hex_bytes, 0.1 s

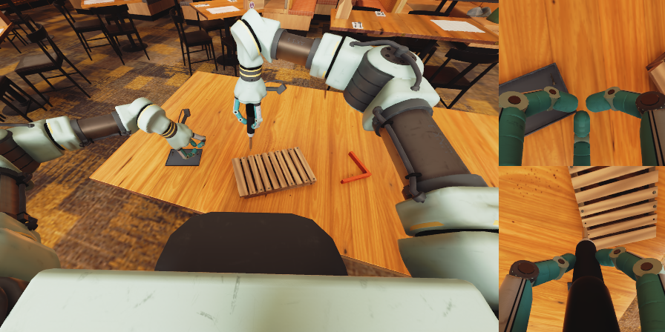R 3 371 460, 0 100 1, -52 1 -86, 21, tips 0 -15 146, 22 13 146, -13 8 146. L -211 506 457, 30 90 31, 93 -35 10, 12, tips 0 14 132, 12 -7 132, -12 -7 133. Base. Camera 592, 0 81 58, 100 0 0

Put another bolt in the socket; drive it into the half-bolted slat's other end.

80780983E800800800F418008008008008008008008008008527C48698B47BA66FEB6800800800800800800800800800800800800
